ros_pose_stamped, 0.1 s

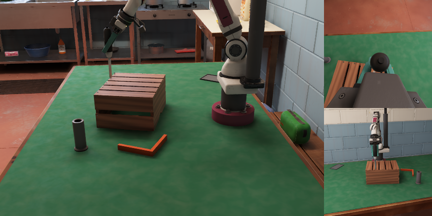R 509 -139 1027, 56 -9 -82, -16 -99 0, 31. Camera 329 1348 1376, -3 -92 -39, -100 4 -2
pose: {position: {x: 0.5094, y: -0.1395, z: 1.0267}, orientation: {x: 0.952, y: -0.077, z: 0.295, w: 0.025}}
gripper: {position: 0.0308}

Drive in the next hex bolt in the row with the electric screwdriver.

pose: {position: {x: 0.5103, y: -0.1390, z: 1.0197}, orientation: {x: 0.952, y: -0.077, z: 0.295, w: 0.025}}
gripper: {position: 0.0001}
